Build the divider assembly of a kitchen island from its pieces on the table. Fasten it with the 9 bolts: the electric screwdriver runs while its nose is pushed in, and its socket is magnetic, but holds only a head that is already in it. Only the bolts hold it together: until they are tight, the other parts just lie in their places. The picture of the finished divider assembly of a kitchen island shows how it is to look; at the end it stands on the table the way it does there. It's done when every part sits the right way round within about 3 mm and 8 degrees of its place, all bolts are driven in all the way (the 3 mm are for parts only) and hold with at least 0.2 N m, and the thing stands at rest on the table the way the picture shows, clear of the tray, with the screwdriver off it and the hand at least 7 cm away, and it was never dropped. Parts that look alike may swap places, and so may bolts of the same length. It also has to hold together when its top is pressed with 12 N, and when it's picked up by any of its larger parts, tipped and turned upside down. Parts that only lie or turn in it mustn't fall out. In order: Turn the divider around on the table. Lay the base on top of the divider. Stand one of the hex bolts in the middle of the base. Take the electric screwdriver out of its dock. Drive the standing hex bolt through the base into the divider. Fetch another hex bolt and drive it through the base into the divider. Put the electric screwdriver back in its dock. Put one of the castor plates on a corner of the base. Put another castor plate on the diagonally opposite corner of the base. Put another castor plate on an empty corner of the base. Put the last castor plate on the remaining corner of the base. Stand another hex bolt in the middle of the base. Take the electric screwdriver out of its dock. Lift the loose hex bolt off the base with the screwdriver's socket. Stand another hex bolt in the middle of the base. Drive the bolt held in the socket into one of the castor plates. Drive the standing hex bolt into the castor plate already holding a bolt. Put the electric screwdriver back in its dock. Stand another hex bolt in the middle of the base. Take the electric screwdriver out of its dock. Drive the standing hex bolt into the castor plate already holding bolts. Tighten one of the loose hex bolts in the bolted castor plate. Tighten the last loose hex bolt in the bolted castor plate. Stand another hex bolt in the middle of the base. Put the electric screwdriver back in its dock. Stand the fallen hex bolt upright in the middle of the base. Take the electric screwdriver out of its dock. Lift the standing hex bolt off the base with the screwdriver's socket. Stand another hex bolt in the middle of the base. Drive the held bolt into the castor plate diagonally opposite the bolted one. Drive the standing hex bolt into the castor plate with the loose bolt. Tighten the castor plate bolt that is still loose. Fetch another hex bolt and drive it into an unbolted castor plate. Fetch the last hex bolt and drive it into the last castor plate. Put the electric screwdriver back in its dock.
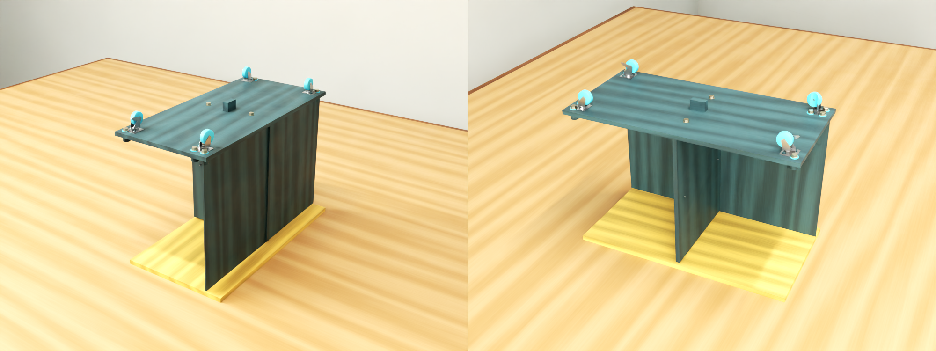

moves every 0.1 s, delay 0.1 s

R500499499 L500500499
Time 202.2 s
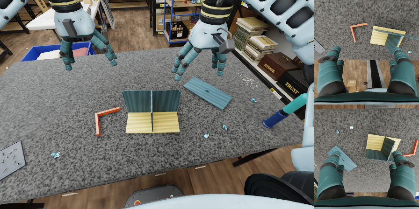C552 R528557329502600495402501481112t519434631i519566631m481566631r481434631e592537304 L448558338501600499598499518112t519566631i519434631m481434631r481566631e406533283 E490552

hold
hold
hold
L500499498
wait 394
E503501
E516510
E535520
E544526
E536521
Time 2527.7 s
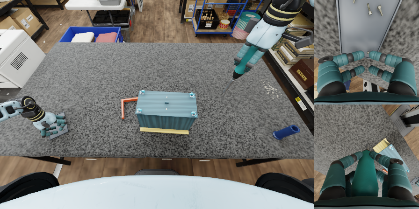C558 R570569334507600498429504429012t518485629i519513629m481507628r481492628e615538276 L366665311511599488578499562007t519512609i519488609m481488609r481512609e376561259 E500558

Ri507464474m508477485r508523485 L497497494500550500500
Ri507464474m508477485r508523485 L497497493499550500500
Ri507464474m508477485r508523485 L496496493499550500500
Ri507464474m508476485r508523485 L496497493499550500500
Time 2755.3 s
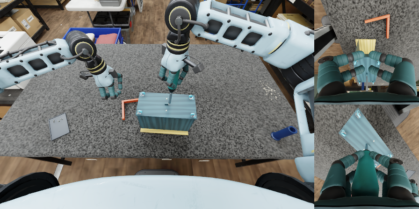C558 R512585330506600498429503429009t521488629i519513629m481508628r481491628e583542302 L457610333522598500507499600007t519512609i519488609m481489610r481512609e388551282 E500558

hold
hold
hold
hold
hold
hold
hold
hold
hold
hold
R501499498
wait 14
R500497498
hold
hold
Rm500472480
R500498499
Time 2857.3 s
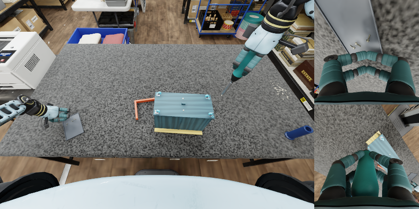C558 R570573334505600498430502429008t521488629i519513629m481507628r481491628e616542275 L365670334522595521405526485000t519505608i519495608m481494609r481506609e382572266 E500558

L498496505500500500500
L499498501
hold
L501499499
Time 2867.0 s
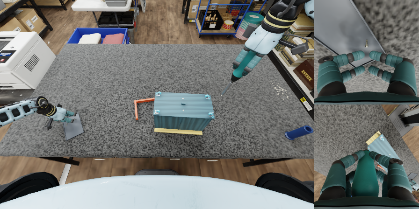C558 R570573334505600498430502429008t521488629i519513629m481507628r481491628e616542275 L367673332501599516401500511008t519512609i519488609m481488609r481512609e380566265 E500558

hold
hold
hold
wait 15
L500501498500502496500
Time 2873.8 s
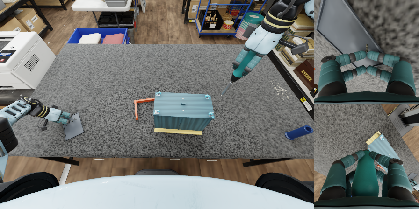C558 R570573334505600498430502429008t521488629i519513629m481507628r481491628e616542275 L369675330533594511407531519000t519508609i519492609m481492609r481508609e390579274 E500558

Lt500498498i500503497m500503498r500497498
Lt500498498i500504497m500503498r500497498
hold
hold
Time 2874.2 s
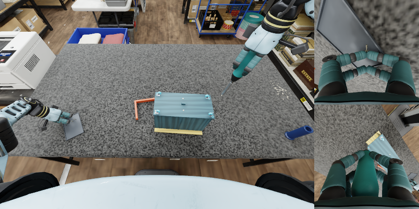C558 R570573334505600498430502429008t521488629i519513629m481507628r481491628e616542275 L369675330533594511407531519000t519507609i519493609m481494609r481506609e390579274 E500558

hold
hold
hold
hold
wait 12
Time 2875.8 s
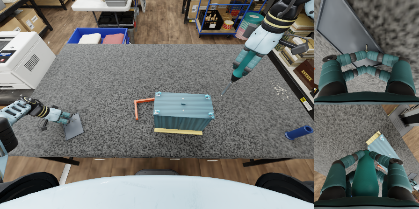C558 R570573334505600498430502429008t521488629i519513629m481507628r481491628e616542275 L369675330533594511407531519000t519507609i519493610m481494609r481506609e390579274 E500558

hold
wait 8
Lt500498499i500502499m500502499r500498499
Lt500499500i500501500m500501500r500499500
Lt500505500i500495500m500494500r500506500
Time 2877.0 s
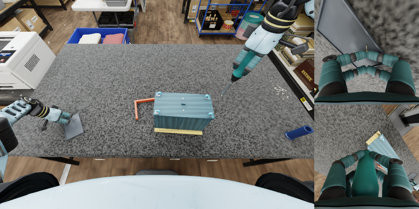C558 R570573334505600498430502429008t521488629i519513629m481507628r481491628e616542275 L369675330533594511407531519000t519507609i519493610m481494609r481506609e390579274 E500558

hold
hold
hold
hold
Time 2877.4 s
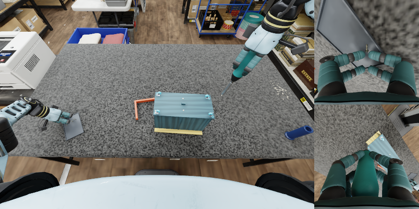C558 R570573334505600498430502429008t521488629i519513629m481507628r481491628e616542275 L369675330533594511407531519006t519511609i519489610m481489609r481511609e390579274 E500558

hold
hold
hold
hold
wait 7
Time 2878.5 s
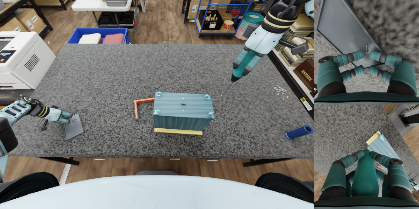C558 R570573334505600498430502429008t521488629i519513629m481507628r481491628e616542275 L369675330533594511407531519007t519512609i519488610m481488609r481512609e390579274 E500558

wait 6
Lt500495500i500505499m500505500r500495500
Li500506499
Lt500495500m500505500r500495500
Lt500496500i500505500m500505500r500495500
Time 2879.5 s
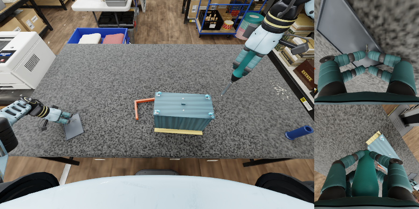C558 R570573334505600498430502429008t521488629i519513629m481507628r481491628e616542275 L369675330533594511407531519001t519508609i519491609m481491609r481510609e390579274 E500558

Lt500499499i500501499m500502499r500498499
Lt500498498i500503498m500502498r500498498
Lt500497498m500503498r500497498
hold
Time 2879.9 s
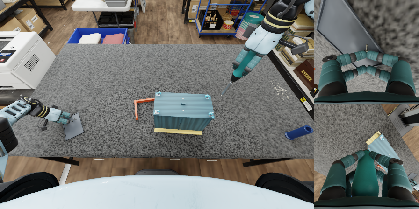C558 R570573334505600498430502429008t521488629i519513629m481507628r481491628e616542275 L369675330533594511407531519000t519507609i519493609m481493609r481507609e390579274 E500558

hold
Lr500498499
hold
Li500504498
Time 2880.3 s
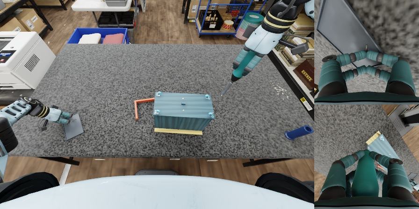C558 R570573334505600498430502429008t521488629i519513629m481507628r481491628e616542275 L369675330533594511407531519000t519506610i519493609m481494609r481506609e390579274 E500558

hold
hold
hold
hold
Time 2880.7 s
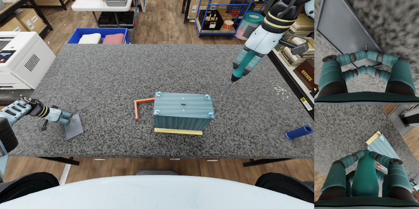C558 R570573334505600498430502429008t521488629i519513629m481507628r481491628e616542275 L369675330533594511407531519000t519506610i519493610m481494609r481506609e390579274 E500558

hold
hold
hold
hold
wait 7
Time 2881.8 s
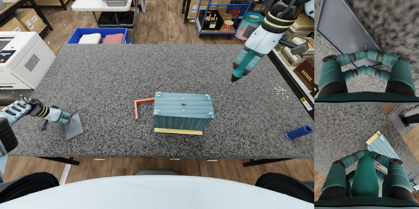C558 R570573334505600498430502429008t521488629i519513629m481507628r481491628e616542275 L369675330533594511407531519000t519506610i519493610m481494609r481506609e390579274 E500558

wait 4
Lt500499499i500502499m500501499r500499499
Lt500499500i500499500m500499500r500499500
Lt500506500i500494500m500494500r500506500
Li500495500
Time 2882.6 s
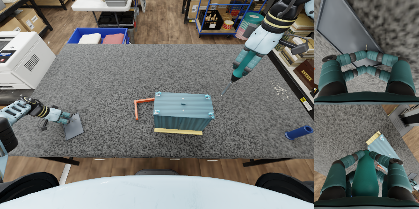C558 R570573334505600498430502429008t521488629i519513629m481507628r481491628e616542275 L369675330533594511407531519000t519506610i519492610m481493609r481507609e390579274 E500558

Lt500505499i500496499r500505500
Li500499499
hold
hold
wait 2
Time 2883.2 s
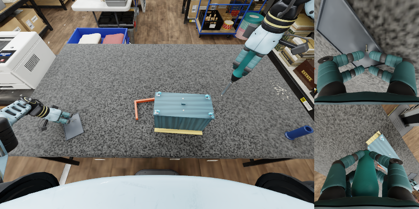C558 R570573334505600498430502429008t521488629i519513629m481507628r481491628e616542275 L369675330533594511407531519008t519512609i519488609m481488609r481512609e390579274 E500558

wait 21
L501499499
hold
hold
hold
hold
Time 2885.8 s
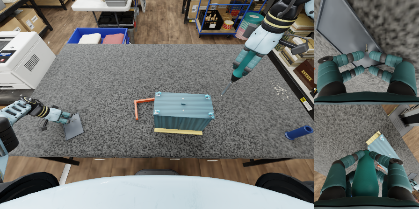C558 R570573334505600498430502429008t521488629i519513629m481507628r481491628e616542275 L369675330533594511407531519008t519512609i519488609m481488609r481512609e390579274 E500558

hold
hold
hold
hold
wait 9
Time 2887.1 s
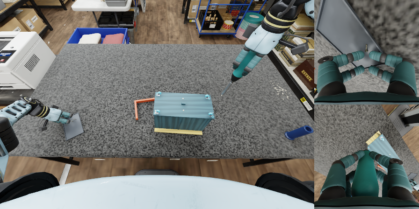C558 R570573334505600498430502429008t521488629i519513629m481507628r481491628e616542275 L369675330533594511407531519008t519512609i519488609m481488609r481512609e390579274 E500558

hold
hold
hold
hold
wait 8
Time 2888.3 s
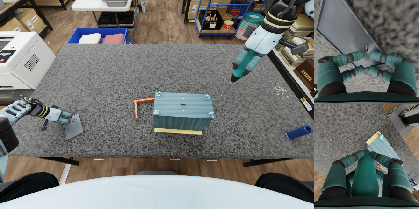C558 R570573334505600498430502429008t521488629i519513629m481507628r481491628e616542275 L369675330533594511407531519008t519512609i519488609m481488609r481512609e390579274 E500558

hold
hold
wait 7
Lt500495500i500505500m500505500r500495500
hold
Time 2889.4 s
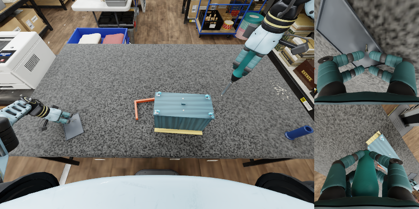C558 R570573334505600498430502429008t521488629i519513629m481507628r481491628e616542275 L369675330533594511407531519008t519512609i519488609m481488609r481512609e390579274 E500558

Lt500495500i500505500m500505500r500495500
Lt500495500i500505500m500505500r500495500
Lt500499499i500502498m500502498r500498498
Lt500498499i500503498m500503498r500497498
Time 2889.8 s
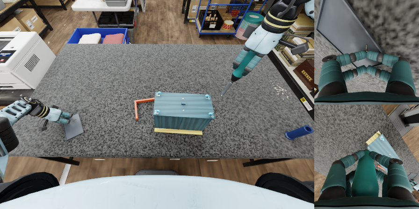C558 R570573334505600498430502429008t521488629i519513629m481507628r481491628e616542275 L369675330533594511407531519000t519506609i519493610m481493610r481507610e390579274 E500558

Li500503498m500503498r500497498
Lt500498499
hold
hold
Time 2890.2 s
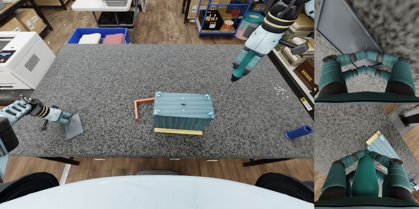C558 R570573334505600498430502429008t521488629i519513629m481507628r481491628e616542275 L369675330533594511407531519000t519506609i519493609m481494609r481506609e390579274 E500558

hold
hold
hold
hold
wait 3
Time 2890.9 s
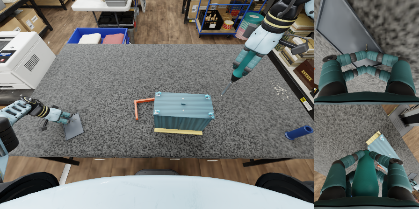C558 R570573334505600498430502429008t521488629i519513629m481507628r481491628e616542275 L369675330533594511407531519000t519506609i519493609m481494609r481506609e390579274 E500558

hold
hold
hold
hold
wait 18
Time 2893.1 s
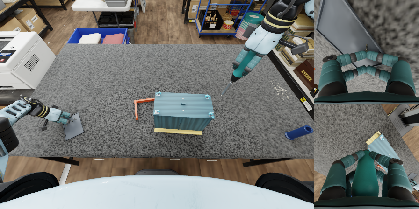C558 R570573334505600498430502429008t521488629i519513629m481507628r481491628e616542275 L369675330533594511407531519000t519506609i519493609m481494609r481506609e390579274 E500558

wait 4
Lt500497498i500504497m500504497r500496497
Lt500496497i500506496m500506496r500494496
hold
L501498499m500506496
L501497499i500507495
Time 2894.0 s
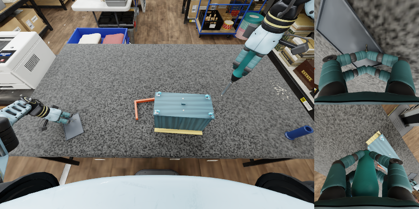C558 R570573334505600498430502429008t521488629i519513629m481507628r481491628e616542275 L369675330533594511407531519000t519506609i519493609m481494609r481506609e390579274 E500558

L501494499
L501491499
L501488501
L502486506
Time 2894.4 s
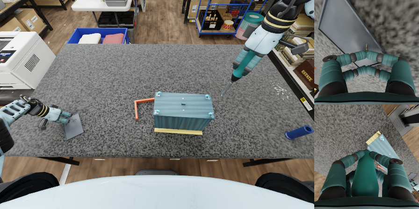C558 R570573334505600498430502429008t521488629i519513629m481507628r481491628e616542275 L369673330533594511407531519000t519506609i519493609m481494609r481506609e389578273 E500558

L503485512
L505487516
L504491512
L503495507
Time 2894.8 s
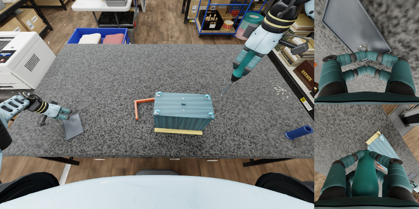C558 R570573334505600498430502429008t521488629i519513629m481507628r481491628e616542275 L369669334533594511407531519000t519506609i519493609m481494609r481506609e388576274 E500558

hold
hold
hold
hold
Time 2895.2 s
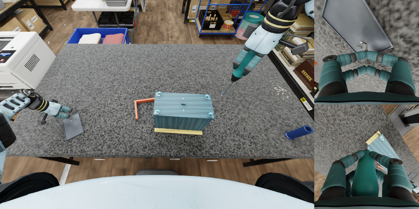C558 R570573334505600498430502429008t521488629i519513629m481507628r481491628e616542275 L370668336533594511407531519000t519506609i519493609m481494609r481506609e390576276 E500558

hold
hold
hold
hold
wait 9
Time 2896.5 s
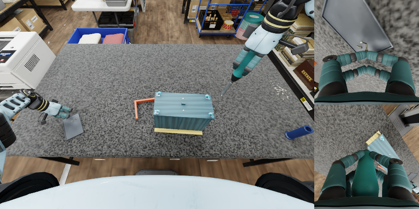C558 R570573334505600498430502429008t521488629i519513629m481507628r481491628e616542275 L370668336533594511407531519000t519506609i519493609m481494609r481506609e390576276 E500558

hold
hold
hold
hold
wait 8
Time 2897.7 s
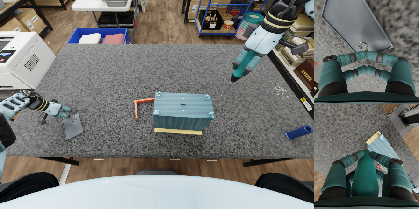C558 R570573334505600498430502429008t521488629i519513629m481507628r481491628e616542275 L370668336533594511407531519000t519506609i519493609m481494609r481506609e390576276 E500558

hold
hold
hold
hold
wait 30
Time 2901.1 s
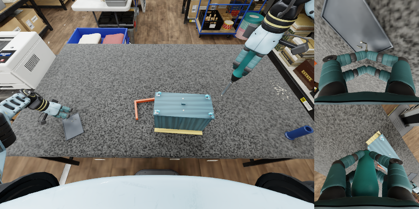C558 R570573334505600498430502429008t521488629i519513629m481507628r481491628e616542275 L370668336533594511407531519000t519506609i519493609m481494609r481506609e390576276 E500558

L503496498
L510490498
L520481498
L531471497
L540462496
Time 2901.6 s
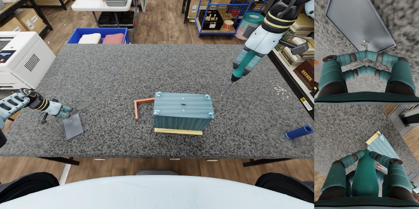C558 R570573334505600498430502429008t521488629i519513629m481507628r481491628e616542275 L372666336533594511407531518000t519506609i519493609m481494609r481506609e386573272 E500558

L546454496
L549451496
L551450496
L553452495
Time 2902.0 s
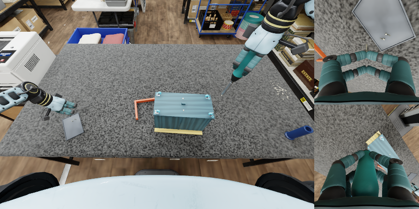C558 R570573334505600498430502429008t521488629i519513629m481507628r481491628e616542275 L385654335532594512406530518000t519506609i519493609m481494609r481506609e377562263 E500558

L555456495
L558460496
L560464497500502499500
L562468498502506499500
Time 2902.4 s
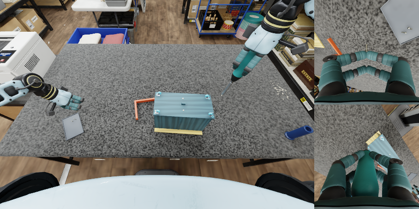C558 R570573334505600498430502429008t521488629i519513629m481507628r481491628e615542275 L402640334532594512406530518000t519506609i519494609m481494609r481506609e375556257 E500558

L563472498504512500500
L565475498506517501500
L567479497507520502500e508500522
L569483496508522502500
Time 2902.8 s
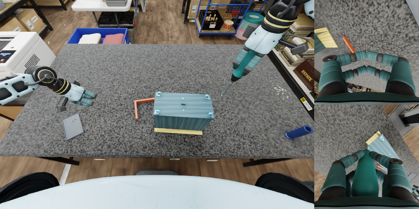C558 R570573334505600498430502429008t521488629i519513629m481507628r481491628e615542275 L422630334533594512409529529000t519506609i519494609m481494609r481506609e375555259 E500558

L570486496508522501500
L570489496509522500500
L570492497509522500500
L571494497509522499500e523506538
